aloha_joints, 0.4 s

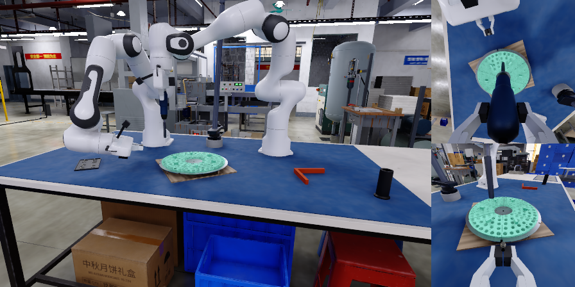R joints -9 38 6 118 55 92 23, 493 -209 105, -46 87 -17, 88 47 0, 2. L joints -1 21 61 105 -21 66 -7, 422 -129 314, 0 1 -100, -96 -27 0, 36. Camera 1406 326 380, -95 -21 -24, -22 97 1
[-0.015, 0.375, 1.064, 1.840, -0.364, 1.151, -0.123, 0.45, -0.155, 0.658, 0.097, 2.051, 0.966, 1.597, 0.394, 0.02]

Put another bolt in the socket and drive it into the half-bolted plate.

[0.224, 0.616, 0.928, 1.489, -0.505, 1.295, -0.097, 0.33, -0.155, 0.659, 0.097, 2.050, 0.966, 1.599, 0.394, 0.00]
